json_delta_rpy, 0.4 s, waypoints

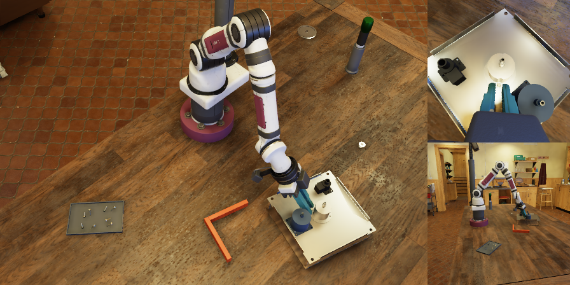R 435 -47 823, 47 24 -85, 45 -89 0, 10. Camera 673 -657 1880, -42 44 -79, 70 71 2

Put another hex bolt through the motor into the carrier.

{"arm": {"position": {"x": -1.6, "y": -1.6, "z": 28.7}, "rotation": {"roll": 1.0, "pitch": 0.4, "yaw": -1.0}}}
